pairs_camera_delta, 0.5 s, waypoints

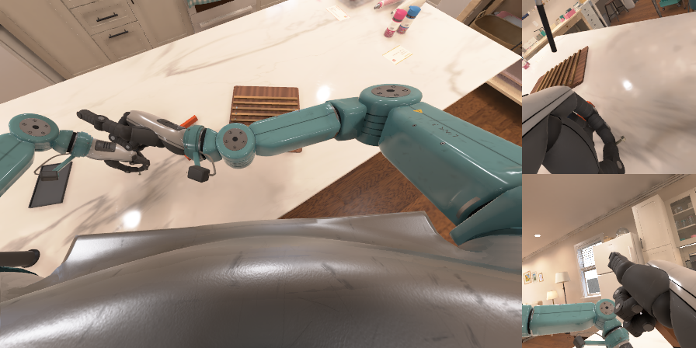R -265 -34 313, -85 50 16, -52 -82 -23, 0, tips 55 100 78, 22 41 60, 5 37 62. L -381 -12 556, 7 47 88, -96 26 -6, 0, tips 18 -39 106, 20 -51 108, 7 -45 63. Base. Head -4 68. Camera 550, 0 -38 -93

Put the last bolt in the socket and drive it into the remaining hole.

R: position x=+14 y=+52 z=+28 rotation rx=+17.0 ry=-0.8 rz=-12.4 thumb thumb_x=+0 thumb_y=+0 thumb_z=+0 index index_x=+0 index_y=+2 index_z=-2 middle middle_x=+0 middle_y=+3 middle_z=-5 | L: position x=+51 y=-38 z=+10 rotation rx=-4.1 ry=+0.4 rz=-1.0 thumb thumb_x=+1 thumb_y=-4 thumb_z=-3 index index_x=+1 index_y=+4 index_z=-3 middle middle_x=+0 middle_y=+0 middle_z=+1 | base forward=+0 left=+0 turn_left=+0.0
